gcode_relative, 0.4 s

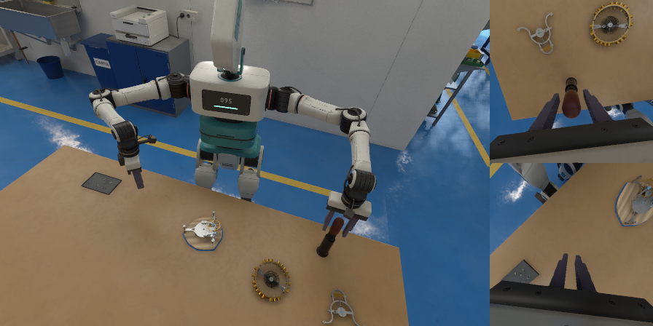R 440 -290 153, 0 1 -100, 86 52 0, 19. L 523 478 162, 0 0 -100, -20 -98 0, 60. Base. Camera 1089 166 954, -73 -5 -68, -13 99 7

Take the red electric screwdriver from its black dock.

T2 G91 G1 X0.0 Y0.0 Z0.0 A0.0 B0.0 C0.0 S23.9
